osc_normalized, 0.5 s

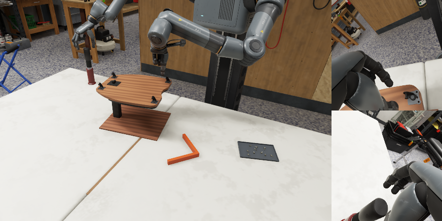R 471 -618 993, 2 -1 -100, 91 -41 2, 69, tips 17 4 124, 27 90 125, 6 90 124, -13 40 67. L 453 -61 1000, -4 0 -100, 72 70 -2, 14, tips 17 -26 123, 25 -68 125, 6 -44 74, -13 -40 67. Base. Camera 1202 561 1406, -66 -53 -54, -63 77 2

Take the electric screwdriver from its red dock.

[0.007, 0.007, -0.335, -0.015, -0.029, 0.001, -0.45, 0.000, 0.000, 0.000, 0.000, 0.000, 0.000, 0.000, 0.000, 0.000, 0.000, 0.000, 0.000, 0.000, 0.000, 0.000, 0.000, 0.000, 0.000, 0.72, 0.000, 0.000, 0.000, 0.000, 0.000, 0.000, 0.000, 0.000, 0.000, 0.000, 0.000, 0.000, 0.000, 0.000, 0.000]
